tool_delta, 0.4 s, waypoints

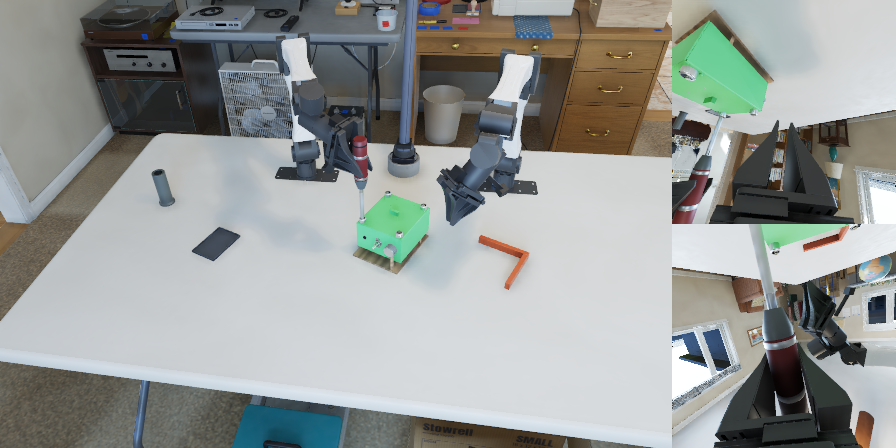R 27 720 1062, 73 25 -63, 65 0 76, 33. L 230 818 988, -61 76 -22, 33 0 -94, 14. Camera 979, -3 64 77, 100 5 0

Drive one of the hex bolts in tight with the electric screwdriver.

R501500501500499500490 L499500501501500500500
